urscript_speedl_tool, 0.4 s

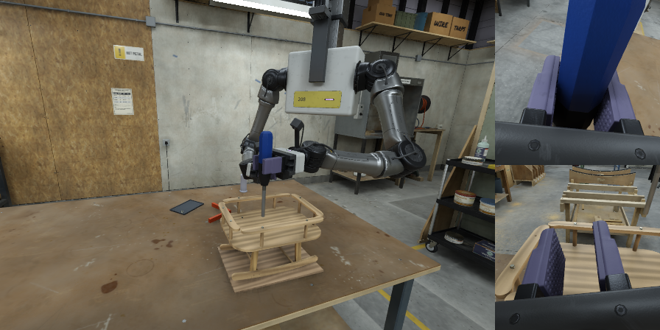R 89 244 815, 43 -15 -89, -89 -21 -40, 28. L 41 145 569, -85 2 -53, -53 0 85, 32. Base. Camera 519, 1 25 97, 100 -3 0

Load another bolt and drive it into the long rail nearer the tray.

speedl(in_tool([0.008, -0.023, -0.057, 0.65, -0.06, -1.08]), a=5) # right
rq_move(178) # right
speedl(in_tool([0.000, 0.000, 0.000, 0.00, 0.00, 0.00]), a=5) # left
rq_move(201) # left
set_base([0.000, 0.000, 0.000])
